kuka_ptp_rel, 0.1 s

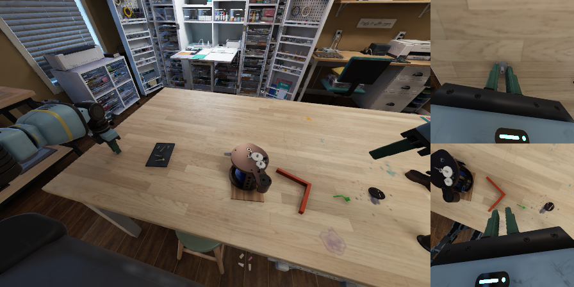R joints 131 64 -83 110 97 -83 12, 522 -296 271, 30 21 -93, 57 -82 0, 15. L joints 104 60 -85 52 89 -78 -21, 547 598 19, 0 -1 -100, -21 -98 1, 16. Torso joints 371. Base. Head 15 44. Camera 207 21 516, 70 18 -69, 25 -97 0

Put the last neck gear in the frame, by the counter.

L: GRIP(0.0)
